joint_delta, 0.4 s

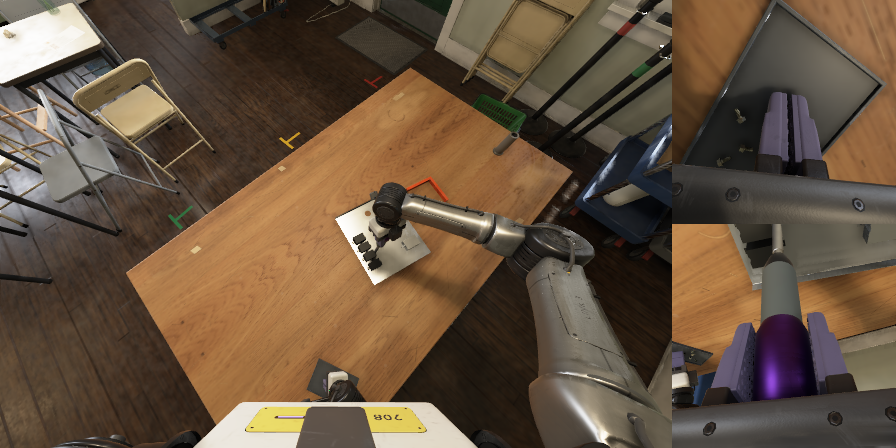R joints 58 34 -86 100 70 -93 38, 431 -155 211, -23 -12 -97, 48 -88 -1, 36. L joints -42 -3 -44 97 -44 -83 140, -3 20 20, 0 31 -95, 100 2 0, 2. Torso joints 519. Base. Head 0 69. Camera 216 0 882, 36 0 -93, 0 -100 0

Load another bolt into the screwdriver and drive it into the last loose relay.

R498503500503499502499464 L502500501496500502501499
